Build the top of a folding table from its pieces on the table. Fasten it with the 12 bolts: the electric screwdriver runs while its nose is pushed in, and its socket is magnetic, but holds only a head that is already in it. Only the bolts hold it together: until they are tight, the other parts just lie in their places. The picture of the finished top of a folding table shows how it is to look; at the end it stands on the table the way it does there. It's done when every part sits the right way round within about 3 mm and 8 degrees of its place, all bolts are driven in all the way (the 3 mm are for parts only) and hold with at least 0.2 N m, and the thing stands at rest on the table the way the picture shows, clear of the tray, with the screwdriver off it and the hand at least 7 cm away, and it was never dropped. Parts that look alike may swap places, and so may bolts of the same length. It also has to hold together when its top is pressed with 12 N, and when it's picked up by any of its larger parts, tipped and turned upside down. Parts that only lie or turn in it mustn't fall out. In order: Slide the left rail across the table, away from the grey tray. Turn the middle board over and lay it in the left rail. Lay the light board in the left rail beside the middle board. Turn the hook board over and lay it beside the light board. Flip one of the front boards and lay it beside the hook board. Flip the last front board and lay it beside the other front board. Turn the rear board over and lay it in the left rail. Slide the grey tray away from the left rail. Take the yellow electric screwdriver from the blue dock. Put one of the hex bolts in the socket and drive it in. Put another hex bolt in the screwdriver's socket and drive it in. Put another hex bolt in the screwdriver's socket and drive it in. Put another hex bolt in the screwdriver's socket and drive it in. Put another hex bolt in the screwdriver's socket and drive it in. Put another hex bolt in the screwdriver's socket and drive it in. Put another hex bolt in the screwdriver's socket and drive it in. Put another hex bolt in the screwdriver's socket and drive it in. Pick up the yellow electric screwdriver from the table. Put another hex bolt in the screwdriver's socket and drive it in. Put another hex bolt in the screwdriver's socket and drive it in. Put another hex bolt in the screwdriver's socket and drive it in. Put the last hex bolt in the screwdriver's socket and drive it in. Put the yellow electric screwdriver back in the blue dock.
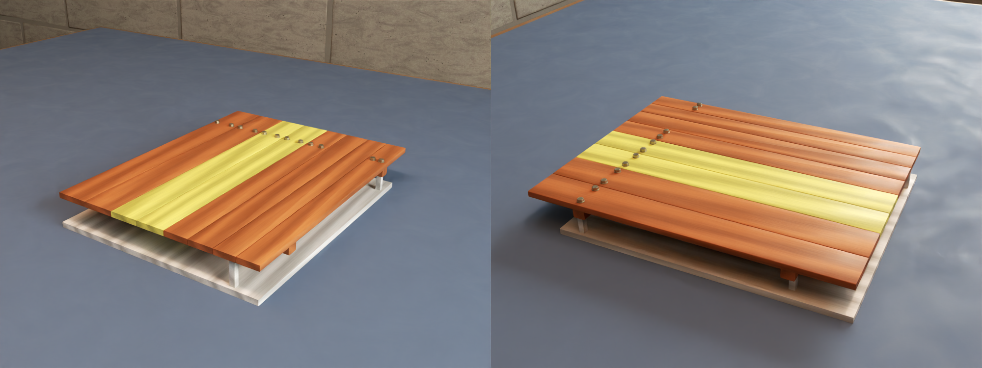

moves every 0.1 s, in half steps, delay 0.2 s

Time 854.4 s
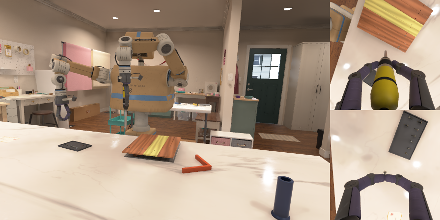C510 R355568534510599498490499401000t500493629i500506630e327483580 L446533503504600504537502407025t500522646i500480646e496457530

L493492511500488502500
hold
hold
L504498504500500500500
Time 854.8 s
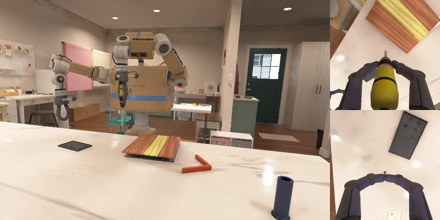C510 R355568534510599498490499401000t500493629i500506630e327483580 L442531505503600504551502414025t500522646i500480646e493457532

hold
L502496504i500533483
hold
hold
hold
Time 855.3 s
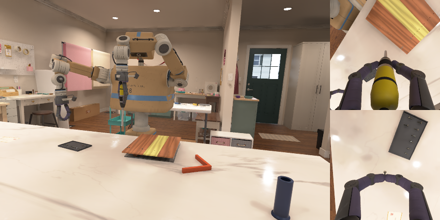C510 R355568534510599498490499400000t500493629i500506630e327483580 L442531505503600504551502414025t500522646i500480646e493457532

hold
R500496504
R495492510500506496500
R490486521497514492500
R480482534495524488500i500495497
R471476542495532482500
R468472551492536477500
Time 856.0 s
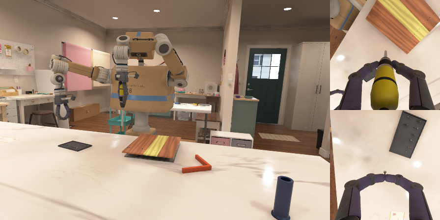C510 R354567535512599497487499401000t500493629i500506630e325484584 L442531505503600504551502414025t500522646i500480646e493457532

R466472555490538475500
R474478552490532477500
R481482546490528477500 Lt500477490
R491486537488520479500
